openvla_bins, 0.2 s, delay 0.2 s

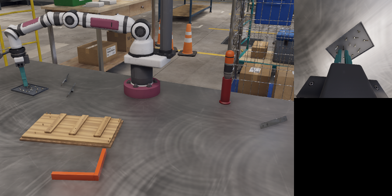R -583 -71 1457, 6 90 43, 34 39 -85, 9. Camera 1318, -1 -91 -41

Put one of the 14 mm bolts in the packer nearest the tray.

130 129 129 128 125 127 31
